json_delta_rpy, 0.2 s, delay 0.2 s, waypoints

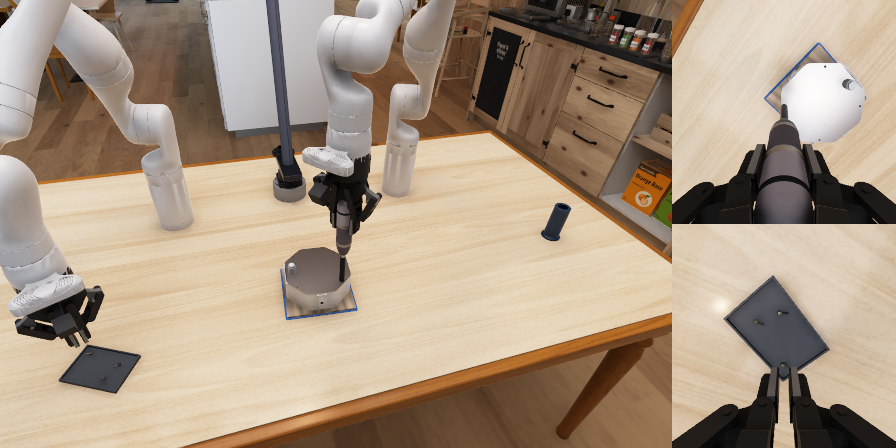R 488 -470 856, 0 0 -100, 41 -91 0, 8. L 459 26 989, 1 0 -100, -77 -63 0, 32. Camera 1028 -170 1438, -76 24 -61, 28 96 2

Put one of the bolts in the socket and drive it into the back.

{"right": {"position": {"x": 5.6, "y": 12.7, "z": 0.2}, "rotation": {"roll": -0.1, "pitch": -0.1, "yaw": 23.2}, "grip": 0.11}, "left": {"position": {"x": -0.5, "y": -0.1, "z": -3.9}, "rotation": {"roll": -0.1, "pitch": 0.2, "yaw": -0.1}, "grip": 0.26}}
